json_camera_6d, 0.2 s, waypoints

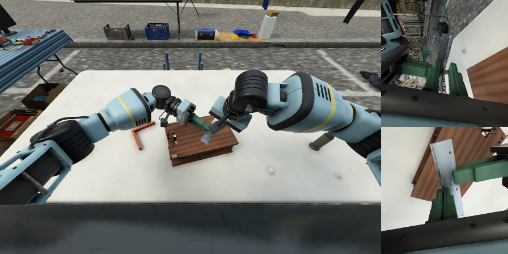R 104 -4 494, -14 35 93, -83 -55 9, 1. L 60 5 500, 82 56 -9, -13 35 93, 16. Base. Camera 603, 0 -62 -78
{"right": {"position": [0.104, -0.004, 0.494], "rotation": [-0.543, 0.756, -0.365, -0.828, -0.553, 0.087], "gripper": 0.001}, "left": {"position": [0.060, 0.005, 0.500], "rotation": [-0.550, 0.754, -0.359, -0.134, 0.345, 0.929], "gripper": 0.016}, "base": [0.000, 0.000, 0.000]}

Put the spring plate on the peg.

{"right": {"position": [0.103, -0.004, 0.494], "rotation": [-0.543, 0.756, -0.365, -0.828, -0.553, 0.087], "gripper": 0.000}, "left": {"position": [0.064, 0.008, 0.500], "rotation": [-0.550, 0.754, -0.359, -0.134, 0.345, 0.929], "gripper": 0.016}, "base": [0.000, 0.000, 0.000]}
